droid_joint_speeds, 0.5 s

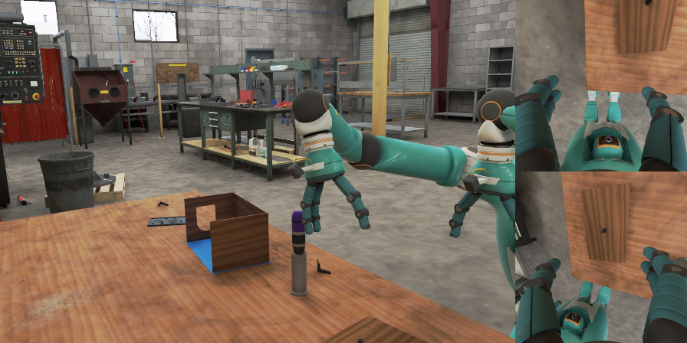R joints 123 51 -54 53 -80 108 -61, 631 -158 1032, -4 29 -95, 12 -95 -30, 120, tips 0 -69 146, 12 68 147, -12 68 147. L joints 137 52 -72 101 -65 99 -8, 442 40 1016, 0 0 -100, 0 -100 0, 121, tips 0 70 146, 12 -68 147, -12 -68 147. Torso joints 356. Base. Camera 1210 508 1319, -51 -84 -20, -85 52 -3

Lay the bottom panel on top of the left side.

[-0.42, 0.11, -0.04, 0.39, -0.03, -0.36, 0.04, 0.32, 0.000, 0.020, 0.000, 0.000, -0.034, 0.000, 0.000, -0.034, 0.000, -0.28, -0.11, -0.06, -0.25, -0.28, -0.32, -0.17, 0.32, 0.000, -0.020, 0.001, 0.000, 0.033, 0.001, 0.000, 0.033, 0.001, 0.005, 0.000, 0.000, 0.000]
